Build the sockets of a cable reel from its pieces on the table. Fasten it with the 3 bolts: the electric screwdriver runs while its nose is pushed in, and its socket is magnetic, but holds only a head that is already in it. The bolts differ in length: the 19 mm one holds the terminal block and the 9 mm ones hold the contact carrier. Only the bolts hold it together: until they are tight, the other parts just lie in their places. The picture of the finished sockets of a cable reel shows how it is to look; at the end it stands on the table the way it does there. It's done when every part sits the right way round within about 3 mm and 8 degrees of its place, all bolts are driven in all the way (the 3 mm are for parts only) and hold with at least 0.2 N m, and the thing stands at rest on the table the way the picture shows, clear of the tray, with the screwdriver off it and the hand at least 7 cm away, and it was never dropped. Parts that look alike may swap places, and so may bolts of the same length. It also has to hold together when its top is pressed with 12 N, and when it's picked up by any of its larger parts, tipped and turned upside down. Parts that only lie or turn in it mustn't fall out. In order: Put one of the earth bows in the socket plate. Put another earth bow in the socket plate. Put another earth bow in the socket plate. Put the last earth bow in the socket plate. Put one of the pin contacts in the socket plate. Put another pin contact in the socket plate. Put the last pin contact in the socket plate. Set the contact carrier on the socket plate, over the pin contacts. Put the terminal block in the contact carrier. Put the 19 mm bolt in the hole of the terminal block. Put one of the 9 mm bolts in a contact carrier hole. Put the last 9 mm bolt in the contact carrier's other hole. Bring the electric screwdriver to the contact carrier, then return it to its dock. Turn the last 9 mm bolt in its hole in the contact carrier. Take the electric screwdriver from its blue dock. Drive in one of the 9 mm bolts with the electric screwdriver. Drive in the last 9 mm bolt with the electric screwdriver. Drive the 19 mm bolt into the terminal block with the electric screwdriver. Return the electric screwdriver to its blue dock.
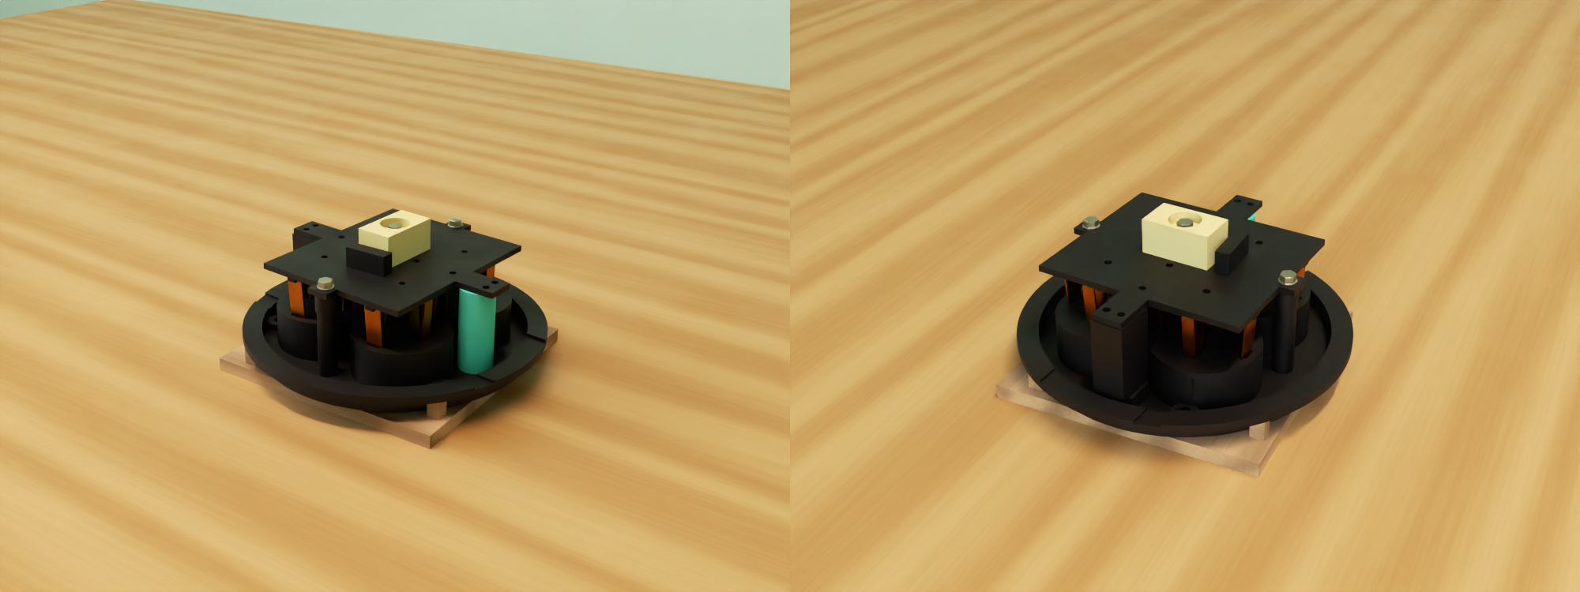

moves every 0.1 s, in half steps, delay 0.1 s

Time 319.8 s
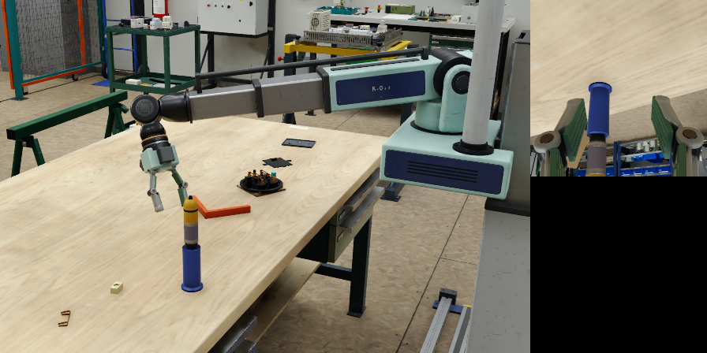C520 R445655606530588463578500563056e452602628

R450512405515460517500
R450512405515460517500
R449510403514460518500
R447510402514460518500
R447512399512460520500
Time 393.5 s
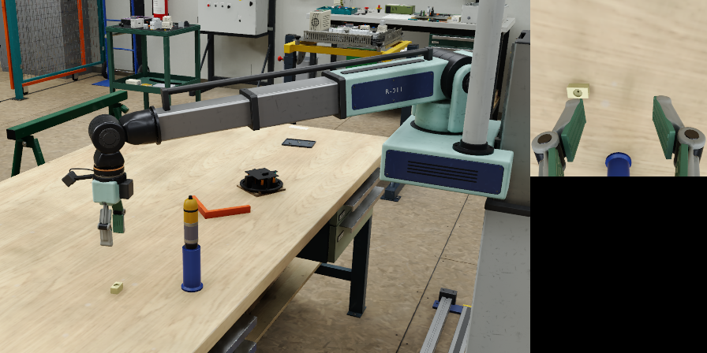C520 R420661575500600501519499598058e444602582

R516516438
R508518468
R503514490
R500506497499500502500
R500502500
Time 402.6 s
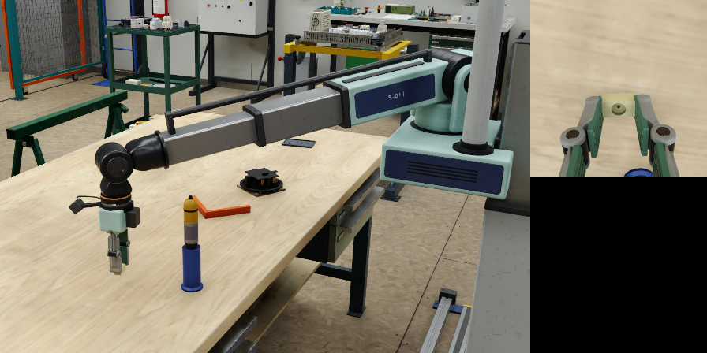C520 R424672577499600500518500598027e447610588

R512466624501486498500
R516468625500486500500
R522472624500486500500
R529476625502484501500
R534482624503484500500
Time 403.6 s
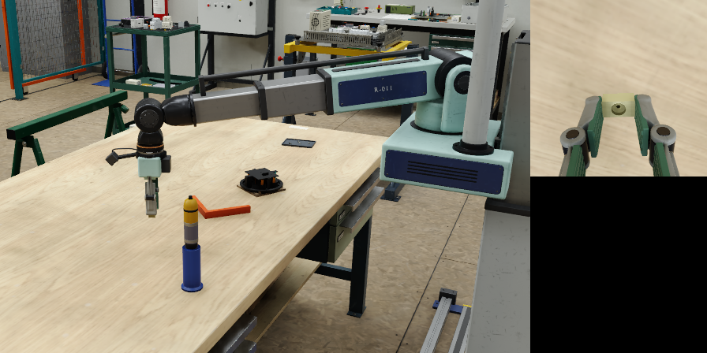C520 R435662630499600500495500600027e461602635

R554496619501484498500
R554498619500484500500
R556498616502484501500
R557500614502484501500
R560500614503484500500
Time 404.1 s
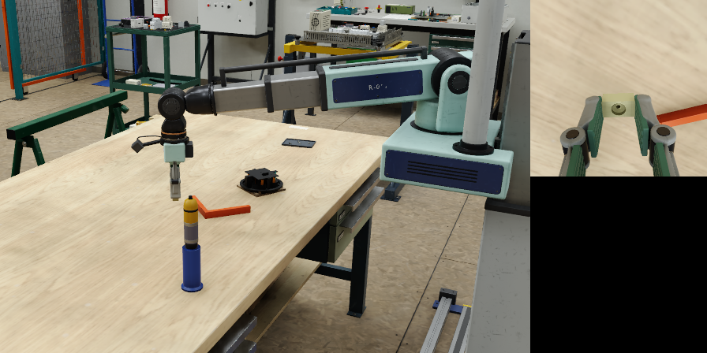C520 R447661655499600500483500599027e473601656

R561500612501486498500
R563500614501484498500
R564502612500484500500
R566502611500484500500
R570502609500486500500
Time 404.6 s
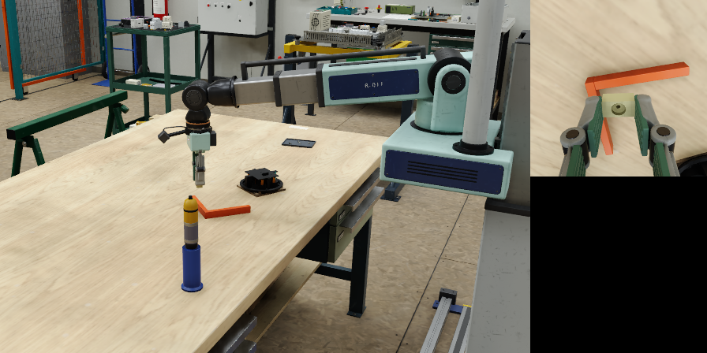C520 R460661679499600500472500596027e486601677

R572500606501486498500
R576500604503484500500
R581500600503484500500
R588500595500484500500
R590500592500486500500
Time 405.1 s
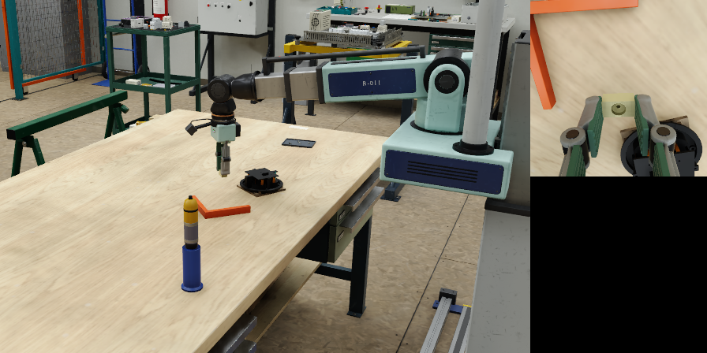C520 R476661701499600500461499592027e501601694

R593500589501486498500
R593502586503486500500
R589504581501486498500
R575508570500488500500
R550514547501492498500
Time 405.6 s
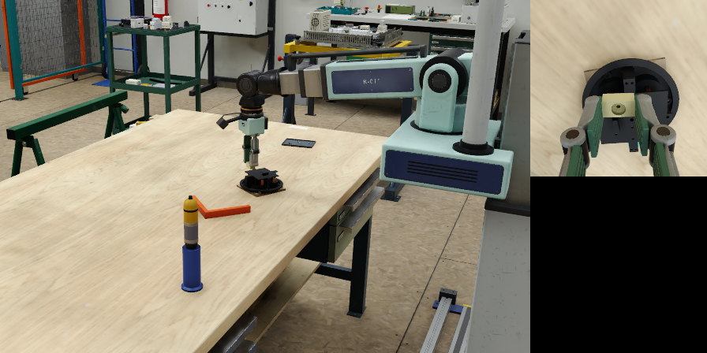C520 R496662720499600500452500588027e519601709

R527516527
hold
hold
hold
hold
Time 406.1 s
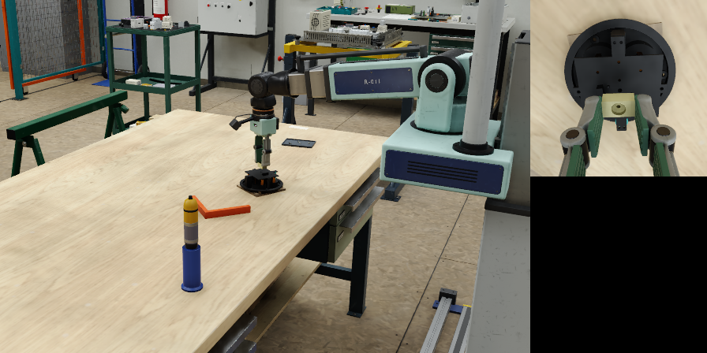C520 R500664725500600501449499586027e521603711

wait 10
R500502500
R499510502
R499522502500500503500
R499528502
R500522500
hold
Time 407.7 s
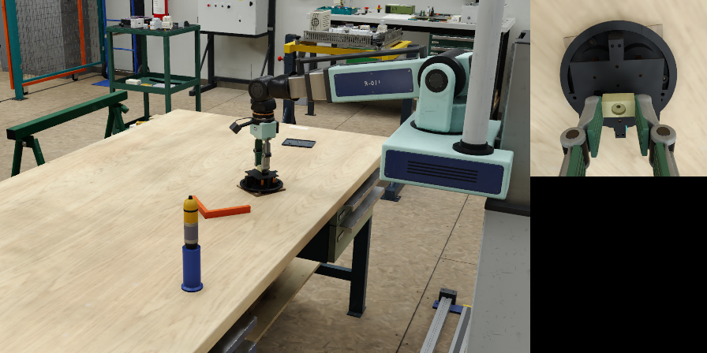C520 R500668725499600501449499586027e521606711

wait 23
R500502500
R500506500
hold
R500506500
hold
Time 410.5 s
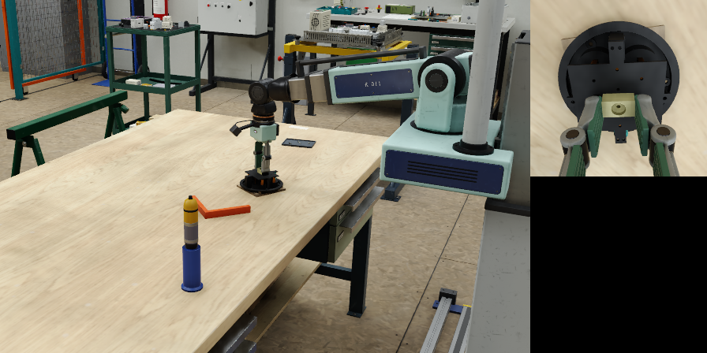C520 R500669725498600501449499586027e522607711

hold
R500500500
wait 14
R500500500500500500514
R500500500500500500511
hold
hold
hold
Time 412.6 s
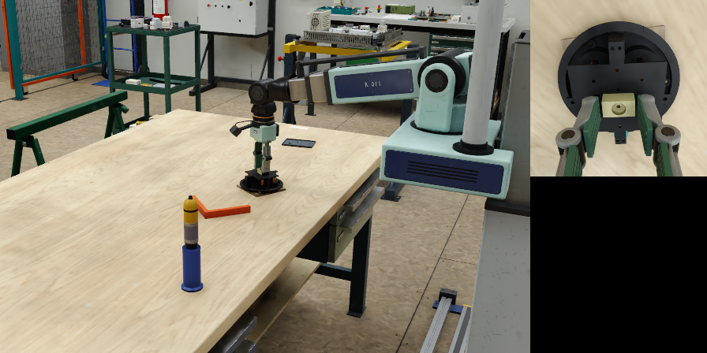C520 R500669725498600501449499586038e522607711

hold
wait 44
R500496500
R500484500
R504472508
R512462533
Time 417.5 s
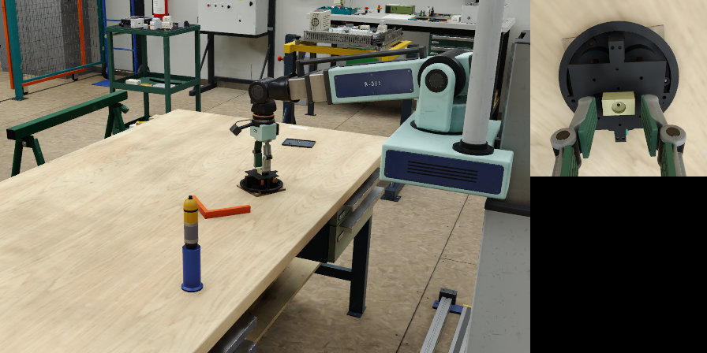C520 R500667725498600501449498586038e522605711

R523460564
R534470593
R539482612
R544492622
R544496624500500500532
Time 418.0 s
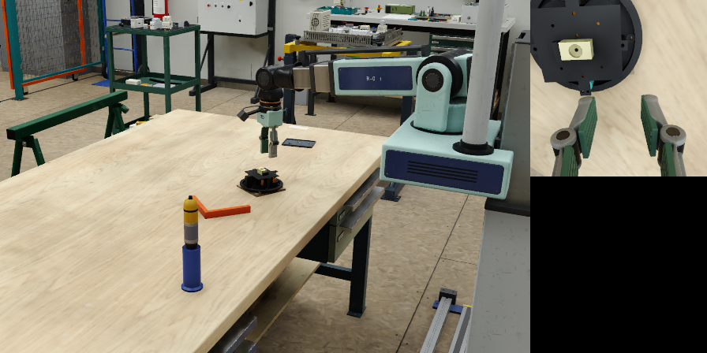C520 R507661744498600500449499586038e526601727

R544496624
R543498623501500498500
R543498623
R544500624
R544500624
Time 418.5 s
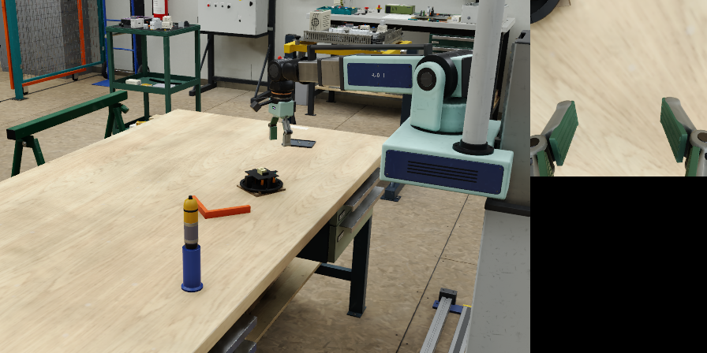C520 R516661770499600500449499586070e533600751

R546500623
R544500622
R545498620
R544496622
R544496624
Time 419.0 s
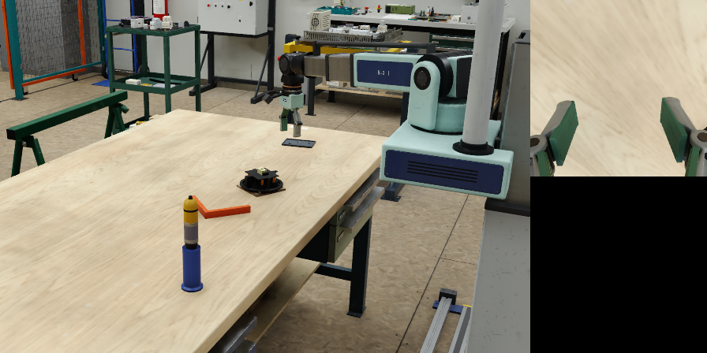C520 R526660796499600500449499586070e539600775

R544496624
R544498624
R546498623
R546498623
R546496623
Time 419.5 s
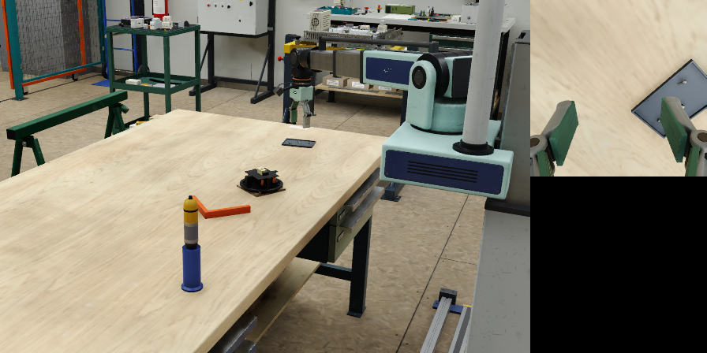C520 R535660823499600500449499586070e546600800

R547496621
R543500616
R536504600
R525510571
R515514540
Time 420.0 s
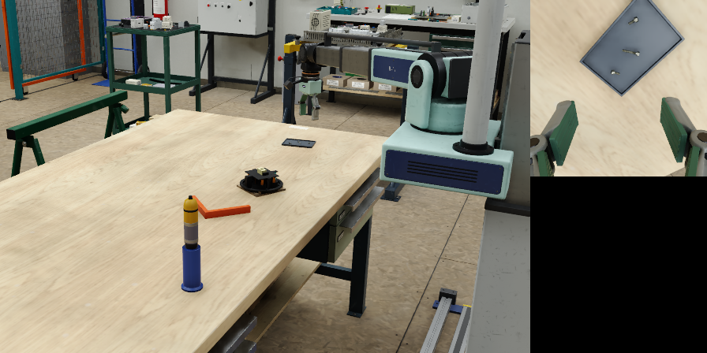C520 R544660846499600500449499586070e553601822

R508512516
hold
hold
hold
hold
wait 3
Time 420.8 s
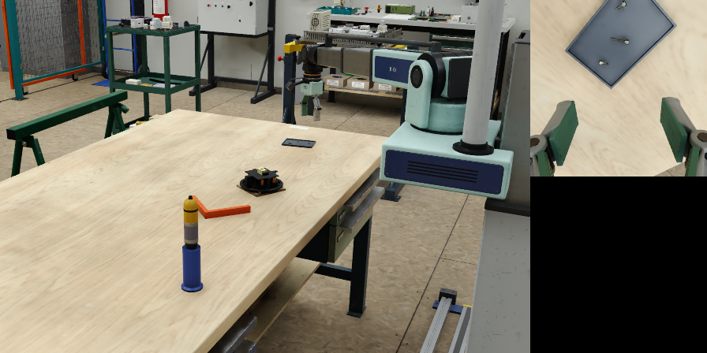C520 R545661848499600501449499586070e553602824

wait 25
R499500502500498500500
R497502500500492500500
R494504501500484500500
R491506498500470500500
R487508500500458500460
R484510500500446500460
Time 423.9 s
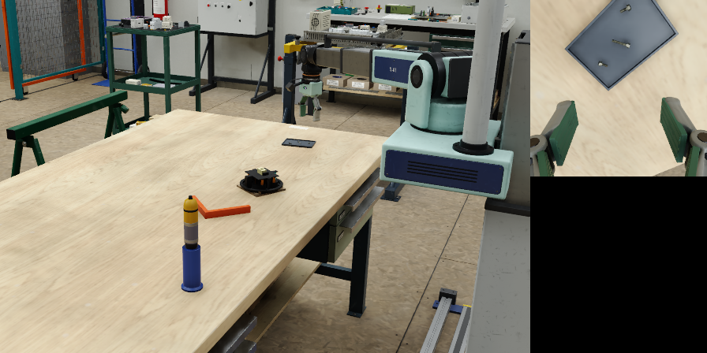C520 R543662848499600501437499578070e552603824

R482512501500438500460
R482512501500434500460
R482512501500434500477
R480512499500434500500
R481512498500434500500
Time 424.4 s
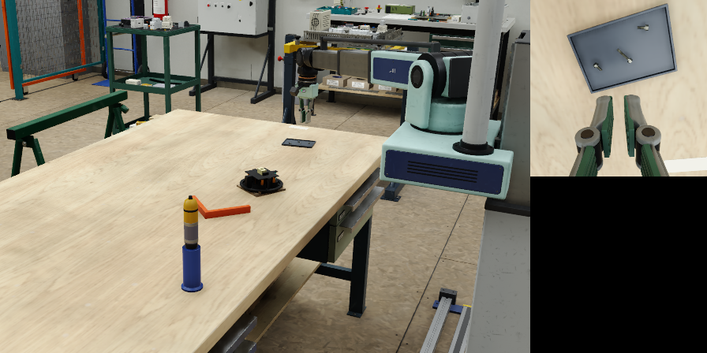C520 R539665848499600500409499541012e549605824

R481512498500432500500
R481512498500434500500
R483512499500438500500
R484510500500448500500
R489508501500460500500
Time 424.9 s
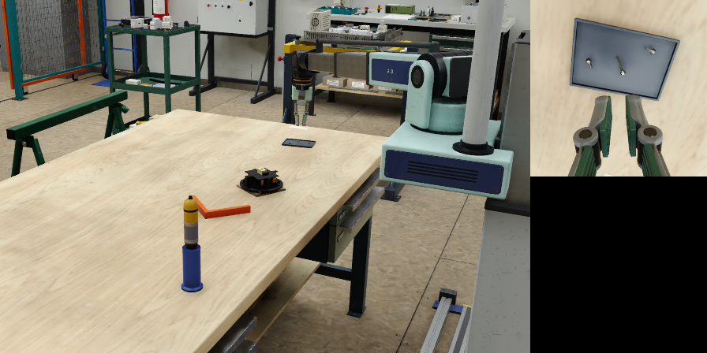C520 R536667847499600500400499495012e545607824

R493504499500474500500
R496502499
hold
hold
hold
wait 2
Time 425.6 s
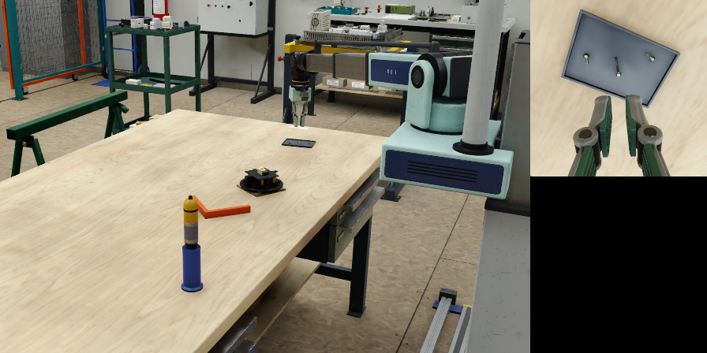C520 R535668847499600500401499484012e544608824

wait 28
R502500501500506500500
R502500501500508500500
R502500501500508500500
hold
hold
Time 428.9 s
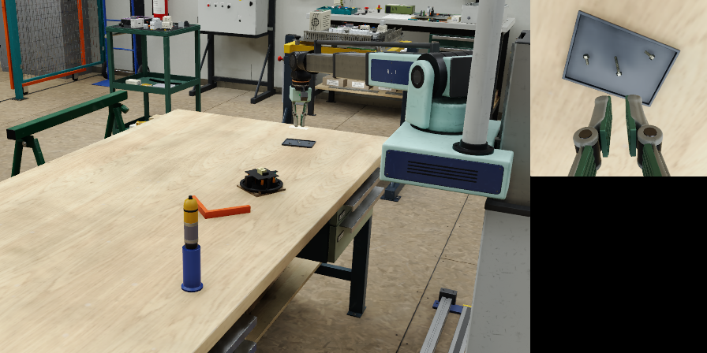C520 R535668847499600500401499488012e544608825

hold
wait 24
R499512502
R499540502
R499572502501500498500
R498586499
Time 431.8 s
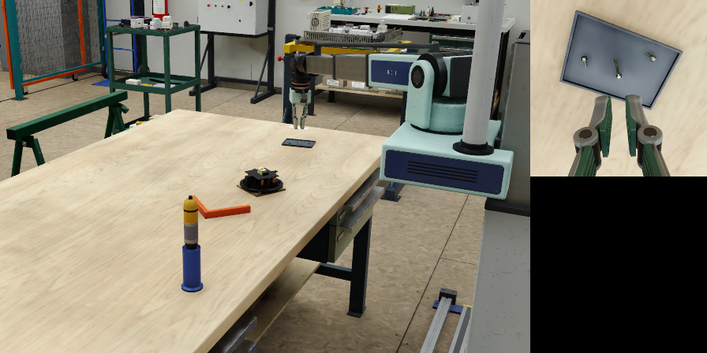C520 R535673847499600500401499488012e544613825

R498568499
R501538498
hold
R501504498
hold
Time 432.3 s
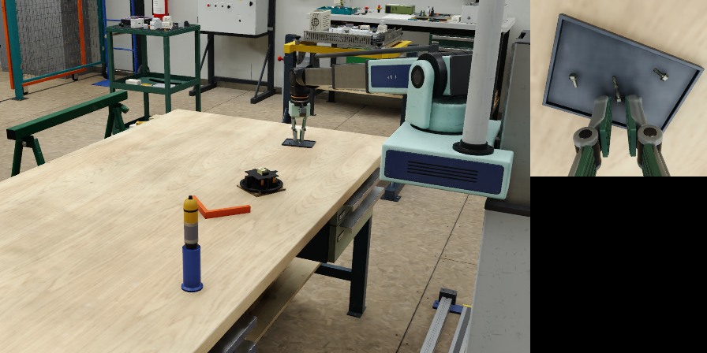C520 R535682847500600500401500488012e544620824

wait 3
R500504500
R500506500
R500508500
R500506500
R500500500
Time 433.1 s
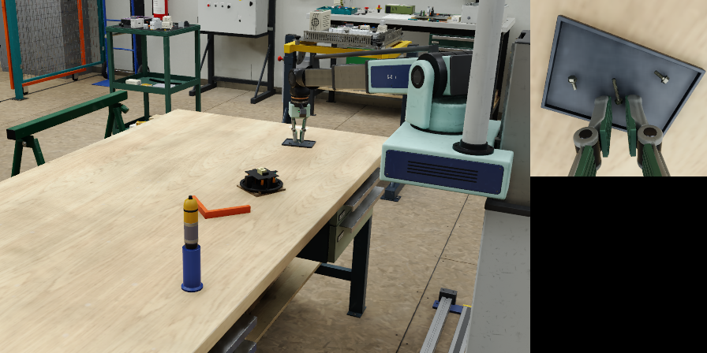C520 R535683847500600500401500488012e544621824

hold
hold
hold
hold
hold
hold
R500498500
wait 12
R500500500500504500500
R500500503500508500500
R500500503500508500500
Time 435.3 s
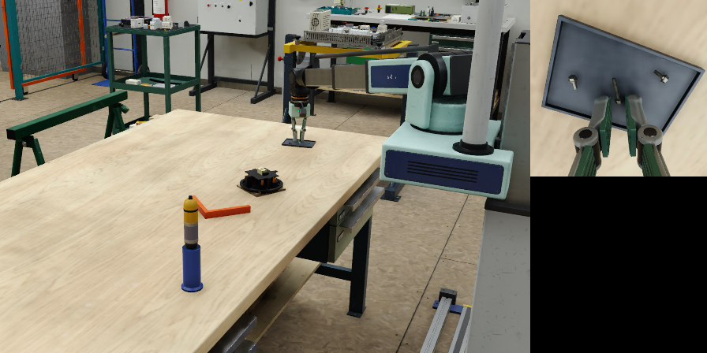C520 R535683847500600500401500489012e544621824

R500500503500506500500
hold
hold
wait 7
R500500500500504500500
R501500498497508500500
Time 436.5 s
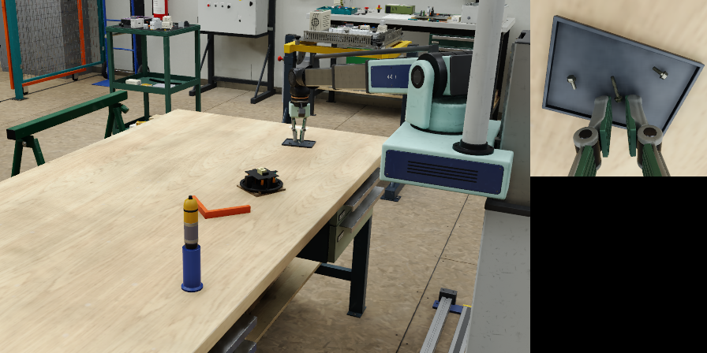C520 R535683847500600500400500492012e544621825

R501500498496508502500
hold
hold
R500500500500502500500
hold
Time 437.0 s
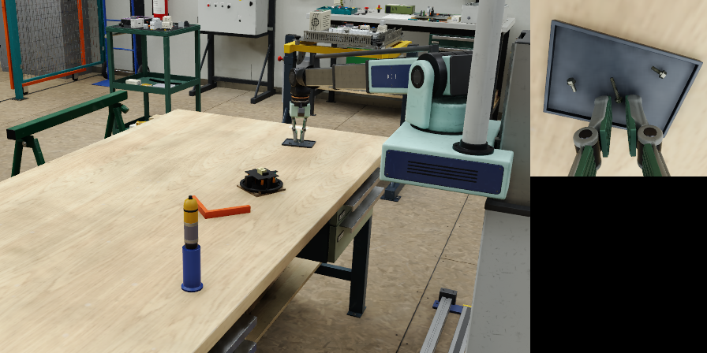C520 R535683847499600498400499496012e544621825

hold
hold
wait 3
R500500500500500500488
hold
hold
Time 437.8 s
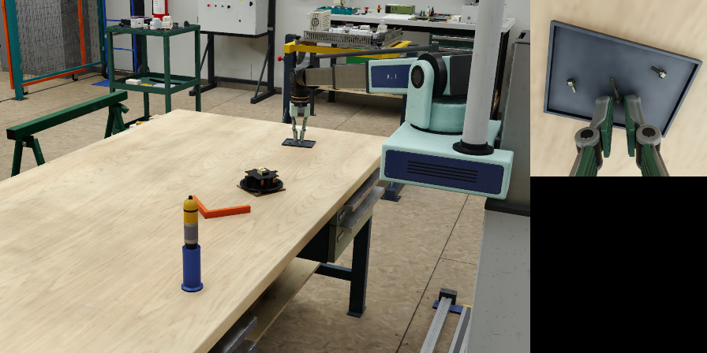C520 R535683847499600498400499497006e544621825

hold
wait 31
R500496500
R500486500
R497472495503500500500
R482462478512500502500
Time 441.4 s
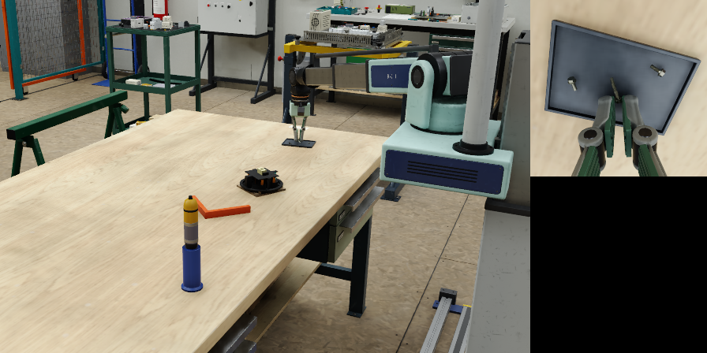C520 R535681847499600499400499497006e544619825

R465456457523500503500
R450456437532498505500
R442458428539500505500
R439464426541500507500
R437466425541500507500
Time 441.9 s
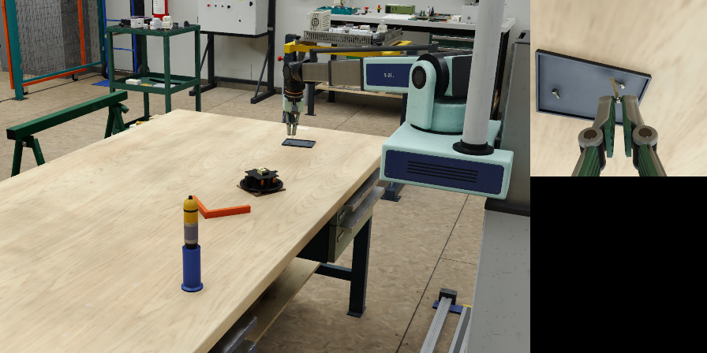C520 R525672835496598521400497496006e538612801

R437470422541500507500
R436472419541500507500
R440474414539498508500
R444478413538498507500
R446482407535498507500
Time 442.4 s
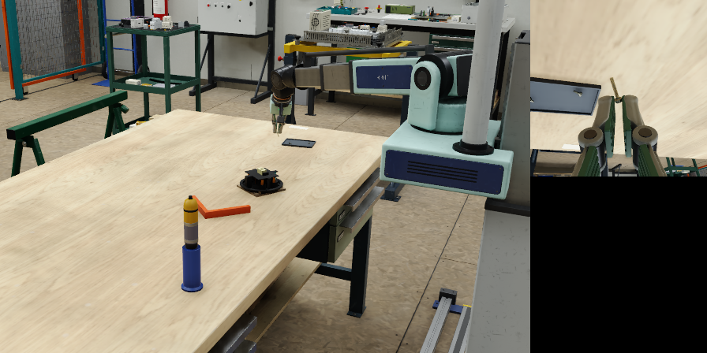C520 R512666818492587548400494494006e531612770

R449484403535498507500
R451486400534496509500
R455486396532496508500
R458490392531496509500
R458490392529496508500
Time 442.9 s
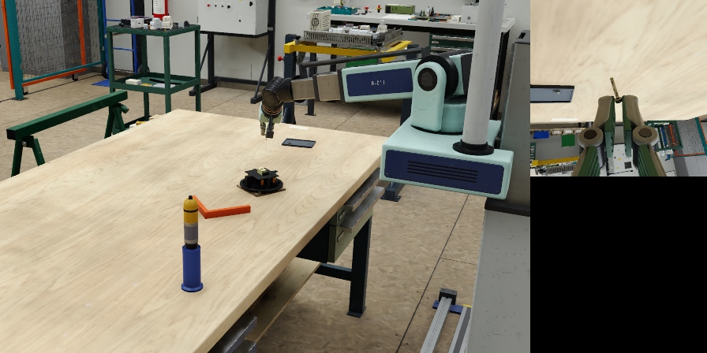C520 R502663796486572568401490490006e526616740

R459494391528494510500
R459494391528494510500
R460496389527494511500
R461496388525496510500
R463498386525496510500
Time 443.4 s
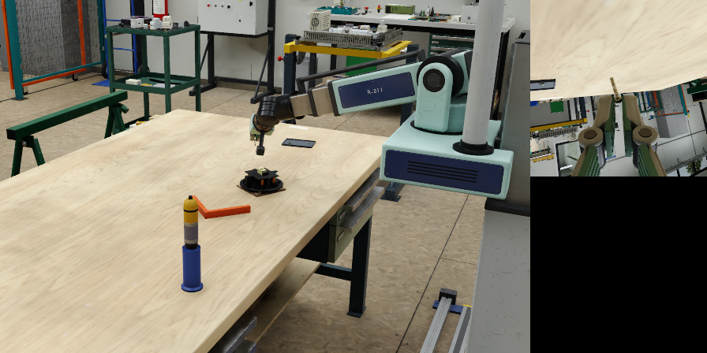C520 R493662773479555581402486484006e524622713

R464496385525494510500
R465496383524494511500
R468496383523494510500
R468498383521494512500
R471498382520494511500
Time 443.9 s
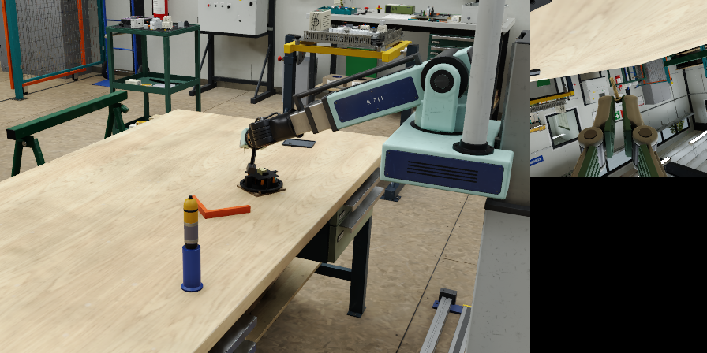C520 R486661748472538588404482478006e522629689

R472498381518494512500
R474498378517494511500
R477500377517492511500
R480500377515490510500
R486500376513490510500
